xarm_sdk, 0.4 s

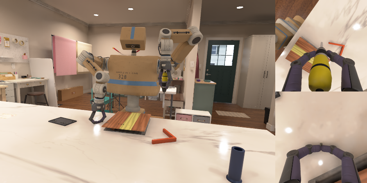R 391 -124 -4, -6 -9 -99, -86 52 0, 0, tips 0 -8 128, 0 7 128. L 328 281 262, -4 2 -100, 71 71 -2, 25, tips 0 21 145, 0 -20 146. Base. Camera 1320 360 378, -96 -24 -16, -24 97 4
right.set_servo_cartesian([391.2, -123.5, -4.1, 179.9, -6.1, -121.1])
right.set_gripper_position(0)
right.move_thumb(0.0, -7.7, 127.6)
right.move_index(0.0, 6.7, 128.0)
left.set_servo_cartesian([328.2, 280.6, 262.5, -178.9, -2.5, 135.0])
left.set_gripper_position(166)
left.move_thumb(0.0, 21.4, 145.4)
left.move_index(0.0, -19.9, 146.2)
base.move(0.0, 0.0, 0.0)

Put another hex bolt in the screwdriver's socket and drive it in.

right.set_servo_cartesian([391.5, -122.8, -0.1, 179.8, -6.1, -121.0])
right.move_thumb(0.0, -6.7, 127.9)
right.move_index(0.0, 3.8, 127.1)
left.set_servo_cartesian([329.1, 280.7, 262.9, -178.9, -2.5, 135.0])
left.set_gripper_position(65)
left.move_thumb(0.0, -1.3, 135.5)
left.move_index(0.0, 13.4, 129.8)
